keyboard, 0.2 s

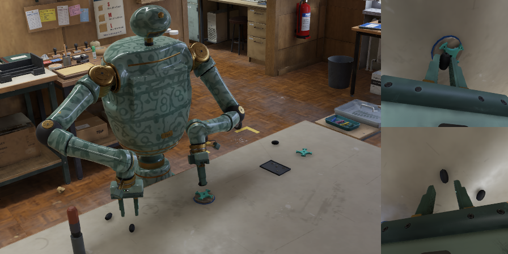R -260 956 1394, 0 100 0, -100 0 -6, 38. L 6 978 1621, 9 92 -37, 25 -38 -89, 20. Base. Camera 1797, -2 41 91, 100 4 0

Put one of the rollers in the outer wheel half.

L> a6 f7 s5 k1 x4
